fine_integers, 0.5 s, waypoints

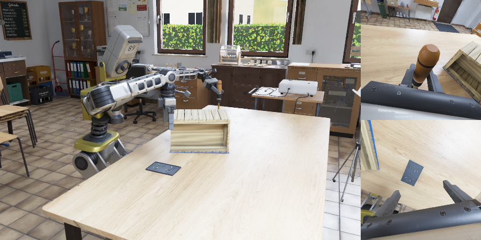R 424 -230 254, -1 0 -100, 51 -86 0, 110. L 525 573 240, 75 -43 -50, -50 -87 0, 30. Base. Camera 846 -1460 662, -27 92 -29, 96 28 0
42377,-23022,25366,30292,8280,-116,10979,52473,57257,23969,24380,-6442,13991,3009,0,0,0

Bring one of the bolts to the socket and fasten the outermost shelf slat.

41707,-21362,21351,25707,18075,-92,9479,53351,50709,30005,23450,-7148,13786,43,-14,8,-2
